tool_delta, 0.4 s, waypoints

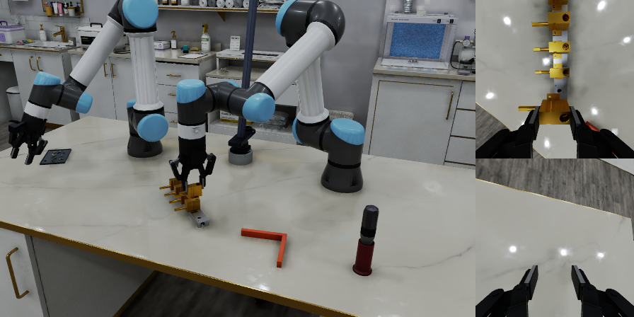R -745 555 1309, -36 89 -27, -92 -28 29, 51. L -125 535 1068, -1 100 2, 91 0 42, 42. Camera 674, 0 39 92, 100 -1 0

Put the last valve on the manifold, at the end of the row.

R443539498501485530506 L501510513500497497490
